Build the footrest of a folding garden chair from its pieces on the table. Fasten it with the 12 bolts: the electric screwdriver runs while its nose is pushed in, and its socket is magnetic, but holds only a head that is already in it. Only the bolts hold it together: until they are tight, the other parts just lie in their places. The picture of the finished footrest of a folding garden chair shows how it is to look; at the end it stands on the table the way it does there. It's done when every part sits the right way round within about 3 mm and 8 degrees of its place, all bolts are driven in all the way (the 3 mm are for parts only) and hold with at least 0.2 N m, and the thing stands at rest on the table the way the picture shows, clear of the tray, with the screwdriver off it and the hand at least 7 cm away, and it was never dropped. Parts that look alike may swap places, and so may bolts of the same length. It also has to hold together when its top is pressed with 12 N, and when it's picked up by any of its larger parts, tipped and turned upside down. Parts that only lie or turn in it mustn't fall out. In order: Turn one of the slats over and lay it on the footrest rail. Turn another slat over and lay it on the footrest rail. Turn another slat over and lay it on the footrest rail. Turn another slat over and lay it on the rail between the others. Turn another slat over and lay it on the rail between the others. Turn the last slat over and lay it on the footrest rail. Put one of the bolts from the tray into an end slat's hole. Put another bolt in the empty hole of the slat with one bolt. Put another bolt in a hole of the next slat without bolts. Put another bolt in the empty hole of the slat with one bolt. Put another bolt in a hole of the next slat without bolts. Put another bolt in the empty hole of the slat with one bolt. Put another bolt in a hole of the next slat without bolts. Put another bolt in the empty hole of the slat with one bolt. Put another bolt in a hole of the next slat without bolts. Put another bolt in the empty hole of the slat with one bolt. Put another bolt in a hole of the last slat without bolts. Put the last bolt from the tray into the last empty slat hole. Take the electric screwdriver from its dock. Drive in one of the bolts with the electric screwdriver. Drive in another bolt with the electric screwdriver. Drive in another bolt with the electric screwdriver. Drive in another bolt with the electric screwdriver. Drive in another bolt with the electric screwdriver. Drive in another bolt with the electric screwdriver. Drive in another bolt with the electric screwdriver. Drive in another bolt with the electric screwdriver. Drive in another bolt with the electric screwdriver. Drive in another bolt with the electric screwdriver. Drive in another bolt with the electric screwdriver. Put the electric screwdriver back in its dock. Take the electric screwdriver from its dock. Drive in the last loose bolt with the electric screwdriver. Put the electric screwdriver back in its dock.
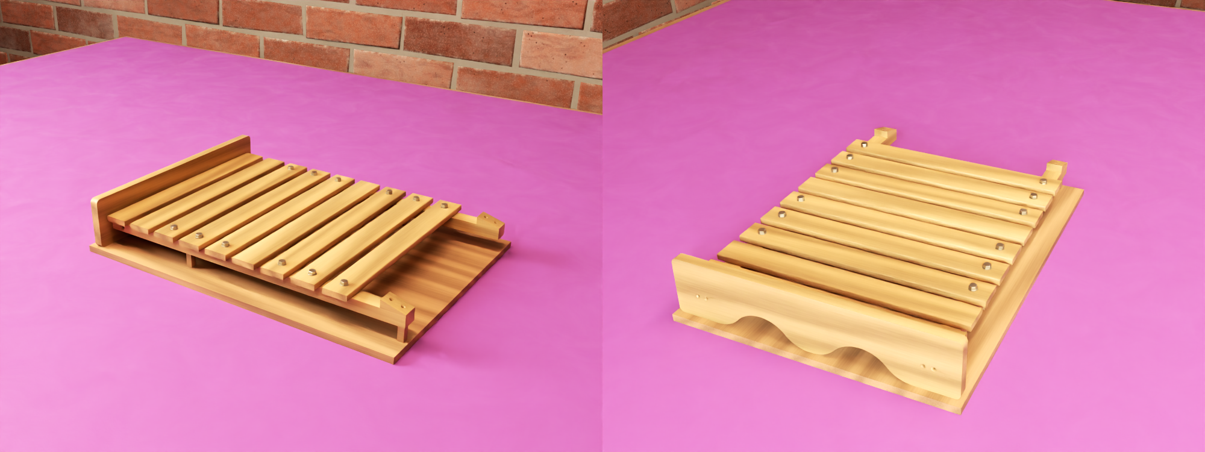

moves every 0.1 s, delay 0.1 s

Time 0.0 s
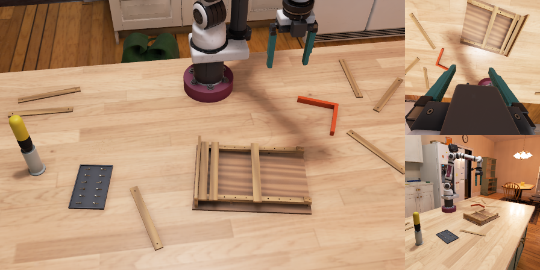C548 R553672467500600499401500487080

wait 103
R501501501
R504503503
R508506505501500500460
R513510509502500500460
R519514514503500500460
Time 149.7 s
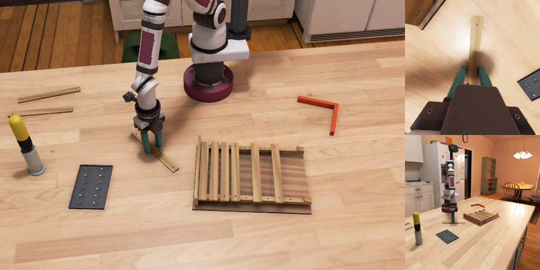C548 R462748463501600499425500433029

R500500500500500500497
hold
R500500500500500500497
hold
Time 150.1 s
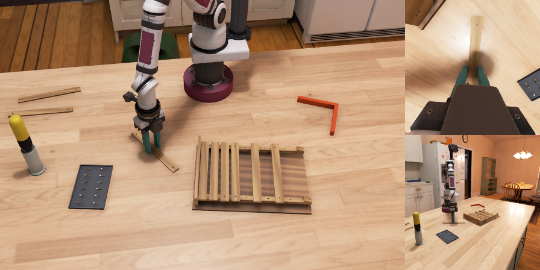C548 R462748463501600499425500433022

R500500500500500500497
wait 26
R500499500
R500496500
R500492500
R501484500500501500500
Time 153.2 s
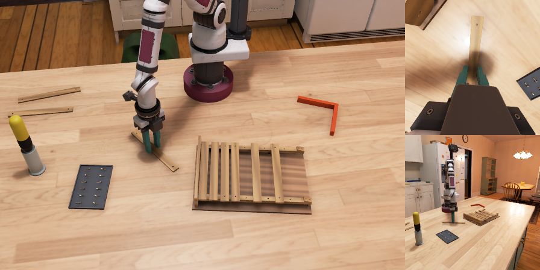C548 R462747463501600499425500433021

R504477498500502500500
R510472496500505500500
R517471494500508500500
R528473489500511500500
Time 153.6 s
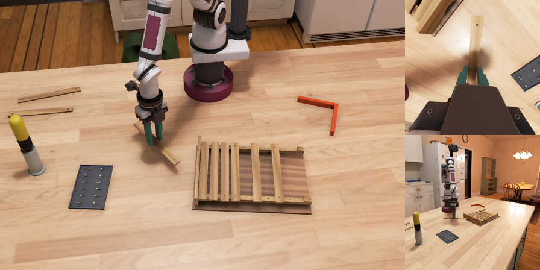C548 R465736461500600499422499438021

R537477486501514499500
R543482485501515499500
R546485483500515499500
R548488483500515498500
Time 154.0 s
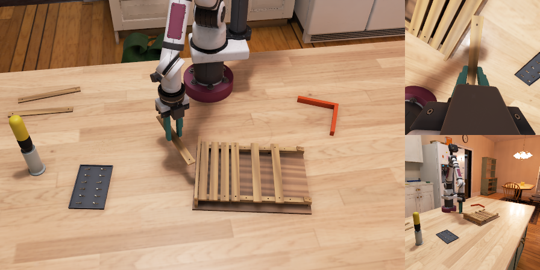C548 R482727455499600499411499455021

R549491483500515498500
R550494483499515499500
R550496482499515498500
R549498482500515498500
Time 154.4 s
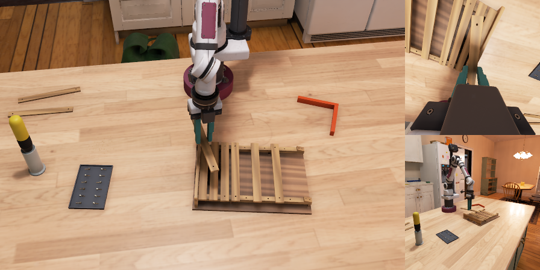C548 R503723448498600499403498476021

R547502482500515498500
R542507485500514498500
R536512487499512498500
R528518490499508499500
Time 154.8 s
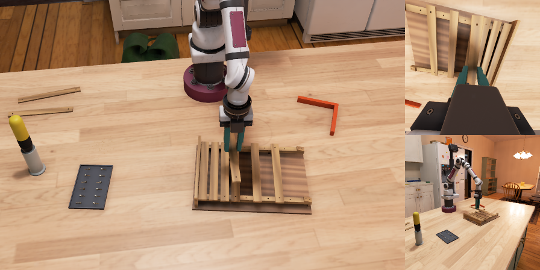C548 R521724440499600500400499497021

R521522493499505499500
R513522495499503499500
R506519498
R503514499500501499500
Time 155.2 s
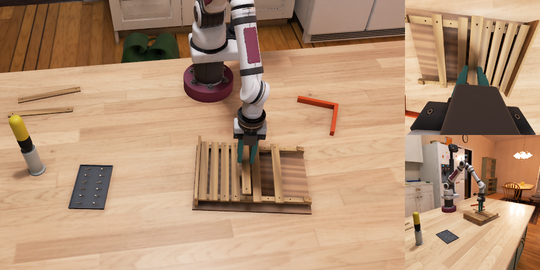C548 R529733438499600499400499504021

R501508499
R500504500
hold
hold
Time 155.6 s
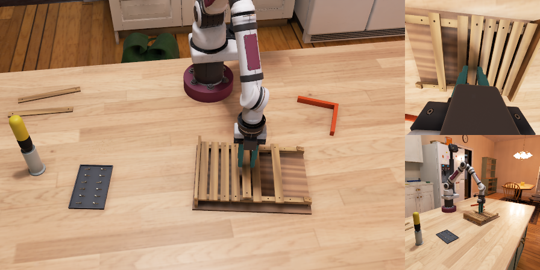C548 R529736437500600499400500505021

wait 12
R500501499
R500503499
R499505500
R499506500
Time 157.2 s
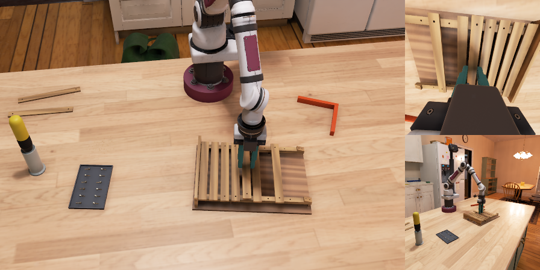C548 R529737437500600499400500505021

R500505500
R500504500
R500503500
hold
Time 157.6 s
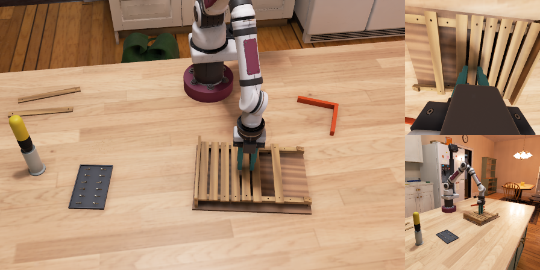C548 R529739437500600499400500505021

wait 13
R500500500500500500506
hold
hold
hold
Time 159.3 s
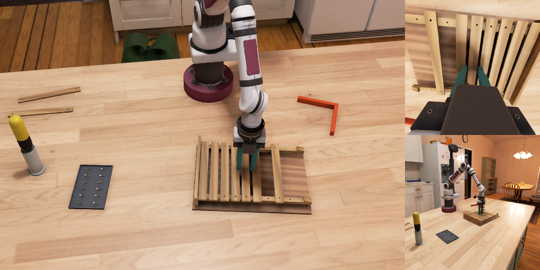C548 R529740437500600499400500505027

R500499500
R500497499
R500494499
R501490500
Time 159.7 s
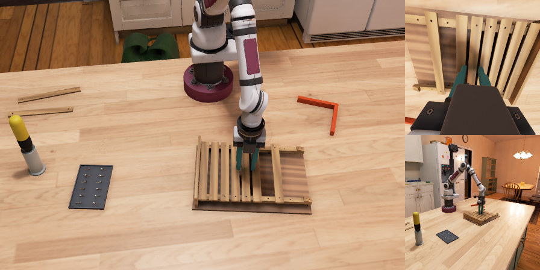C548 R529739437500600499400500505027

R501488501
R500489501
R499492500
hold
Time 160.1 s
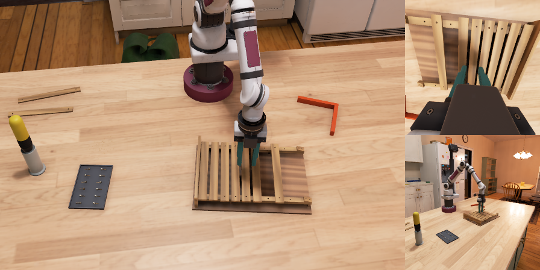C548 R529734437500600499400500505027

hold
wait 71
R497499502
R492498505500501500506
R484497509500502500500
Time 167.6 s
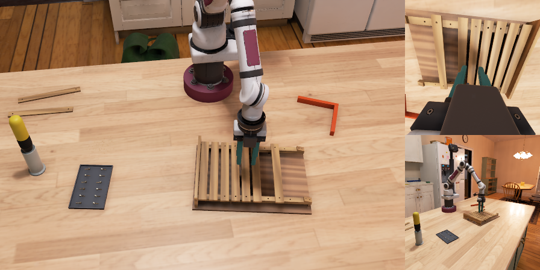C548 R529733438500600499400500505027

R477496512500503500500
R468495515500505500500
R460495519501509500500
R456495521501512501500
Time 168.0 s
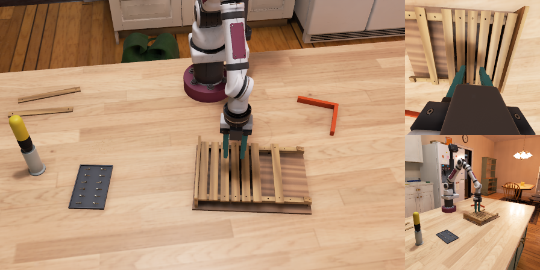C548 R519732443501600498401501510033

R455494522501514501500
R454494523501516501500
R454495523501516501500
R453496523500516502500
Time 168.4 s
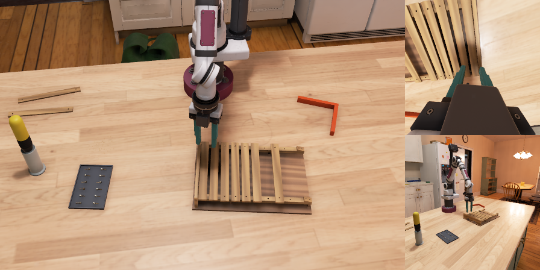C548 R499729452501600499405501530033

R452497524501516502500
R452497525501516501500
R453497525501516501500
R454497525501516502500
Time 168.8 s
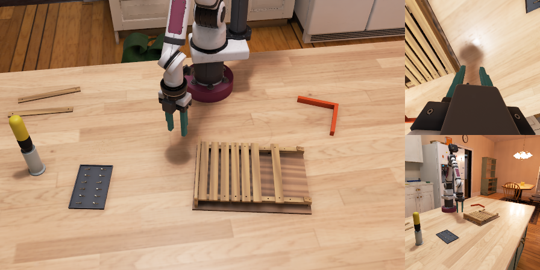C548 R479728463501600498415502552033

R453498524501516502500
R452499524501516502500
R452500524501516501500
R452501524501516501500
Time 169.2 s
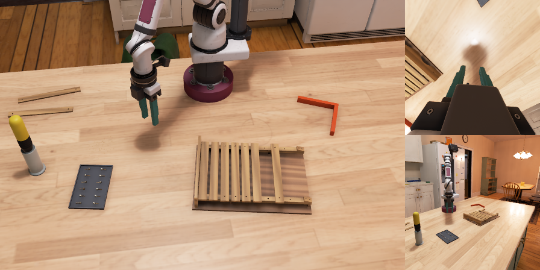C548 R459727474500600498429502571033

R452501525502516502500
R452501525502516502500
R452502525501516502500
R453503525501516502500
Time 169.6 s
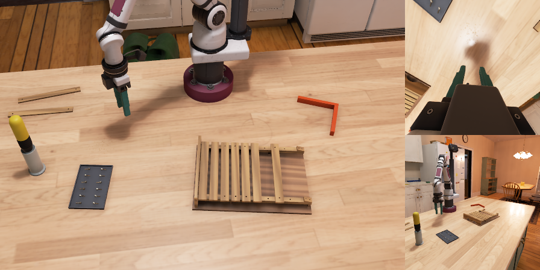C548 R439727485500600499448501585033

R453505524501516501500
R453506523501516501500
R453507522501515502500
R455510521501513502500
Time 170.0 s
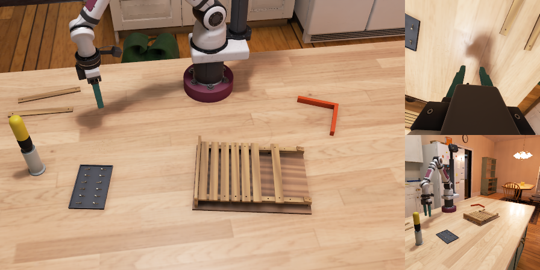C548 R419729495500600499470501595033

R459513519501511501500
R465516516500508501500
R472518513500505502500
R481519509
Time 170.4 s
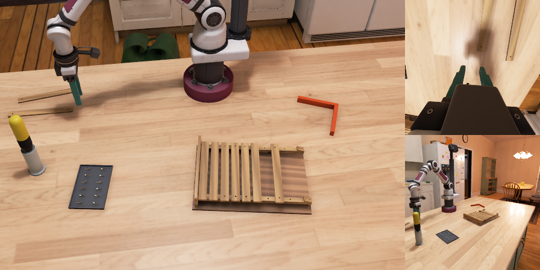C548 R401734504500600499486501599033

R489518505
R494514503
R497509502
R498504501
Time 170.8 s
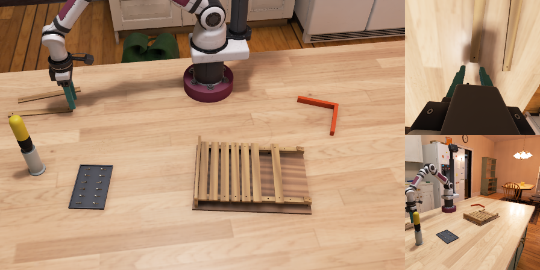C548 R396742507499600500488500599033

hold
hold
hold
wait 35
R498502500
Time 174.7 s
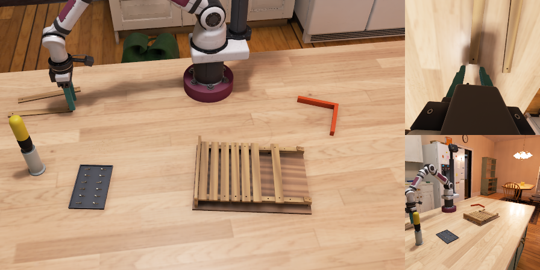C548 R395743507498600500488500599033

R496504499
R493507499
R492509500
R494508500
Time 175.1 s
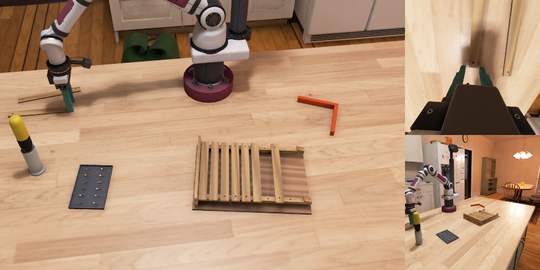C548 R393745507499600500488500599033

R496507500
R498505499
R499504500500500500497
R500503500
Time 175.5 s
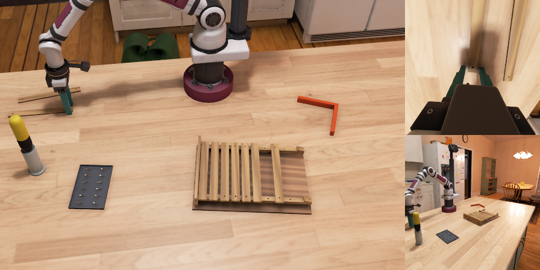C548 R392748507499600500488500599033

hold
hold
hold
R500500500500500500497
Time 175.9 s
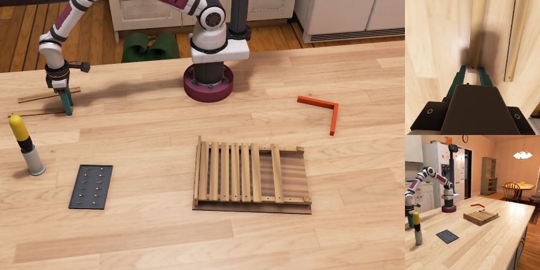C548 R392749507499600500488500599030

R500500500500500500497
hold
R500500500500500500497
hold
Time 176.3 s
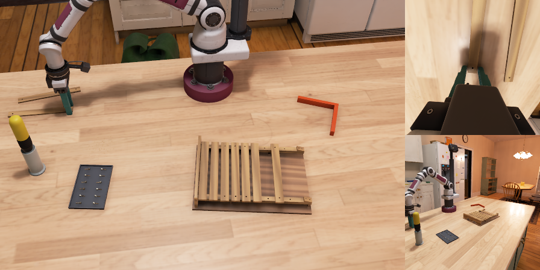C548 R392749507499600500488500599024

R500500500500500500497
hold
R500500500500500500497
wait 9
R500498500
R500494500
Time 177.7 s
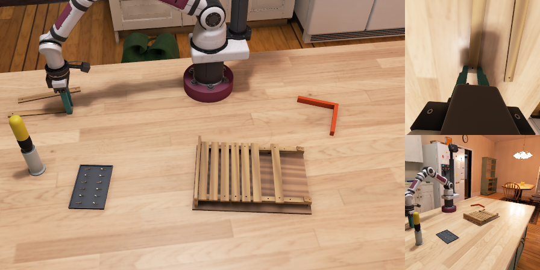C548 R392749507499600500488500599022

R499489500
R500482500
R502474499499501499500
R506466499499501495500
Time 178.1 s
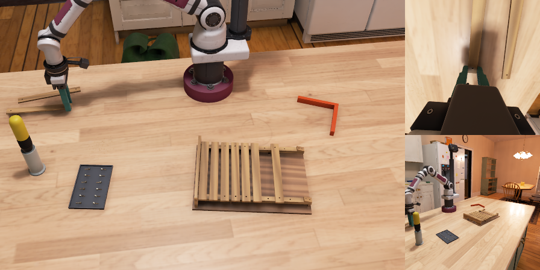C548 R392744507498600500488500599022

R511461498498502491500
R516461496497504487500
R521463493497505484500
R524466491496505482500
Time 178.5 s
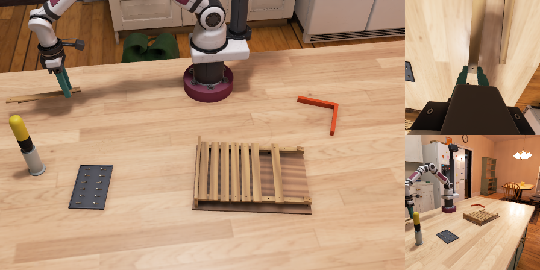C548 R396727506510599496492505600022

R526469489496505481500
R527472486496505481500
R529475482496505481500
R530477479496505481500
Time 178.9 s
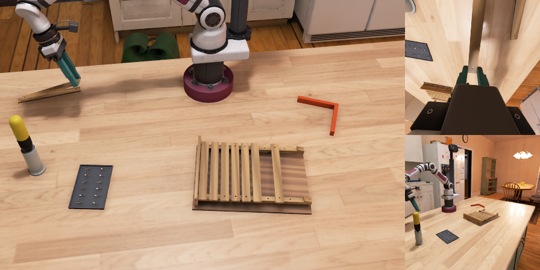C548 R407714501534593489502511599022

R530479477495505481500
R529482475495505481500
R529484474496505481500
R529485473496505481500
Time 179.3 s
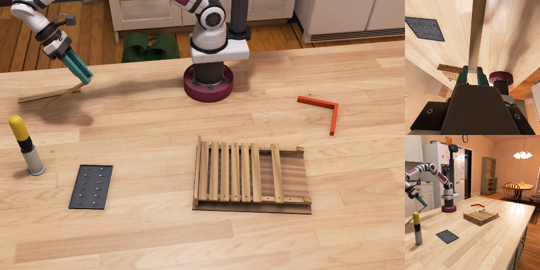C548 R420704491556580480513516598022

R529487472495505481500
R531489472495505481500
R532491472496506481500
R531493473496506482500
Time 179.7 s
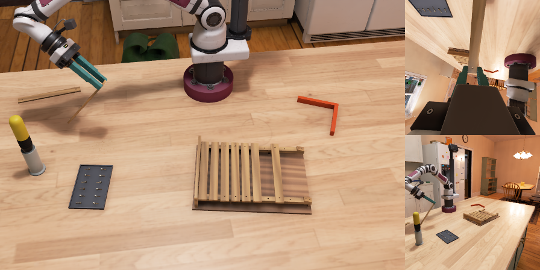C548 R433698478574561471524517596022

R531494474495505482500
R532493474495505481500
R533493475496505481500
R533494476496506482500
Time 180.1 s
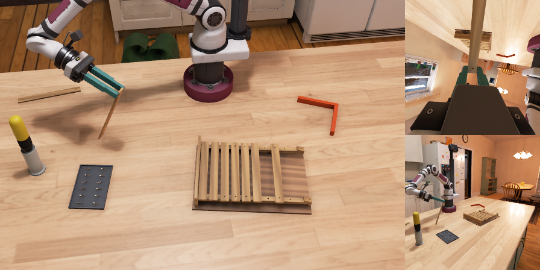C548 R447695467584537461536515592022

R532495477496506482500
R533496478496505482500
R533498479496505482500
R533500480496505483500
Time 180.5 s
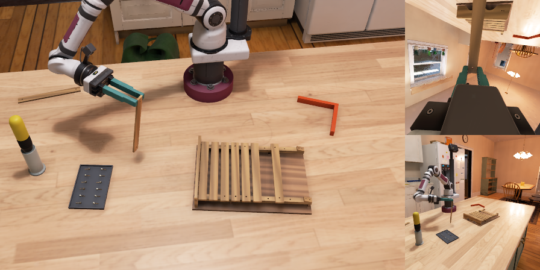C548 R461692456588512453546510588022

R532501480497505484500
R531503482498504487500
R528506486498503491500
R523508489499502495500
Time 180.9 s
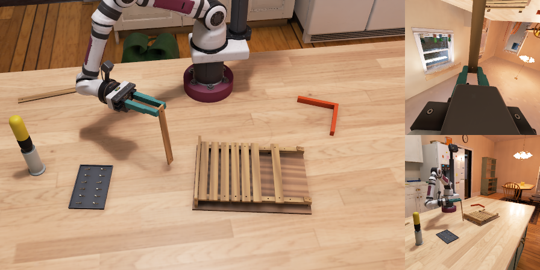C548 R475692447584489447553503585022

R515509493500501497500
R504512500
R494512506500500500500
R489509508
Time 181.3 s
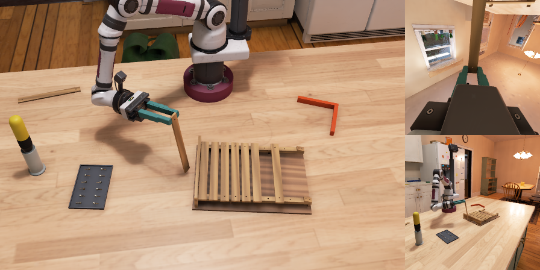C548 R482696445583484446555501584021

R486507509
R482506511
R479506514
R475508516500500501500
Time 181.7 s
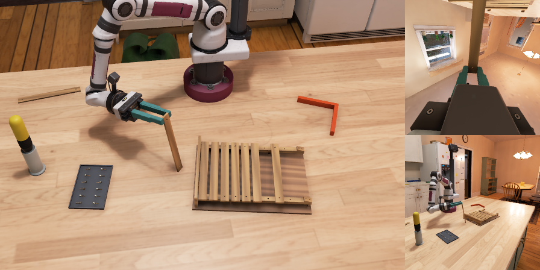C548 R475700449583484446555501584022

R474510516502500503500
R479510513504500506500
R483509511505500509500
R484510510507500512500
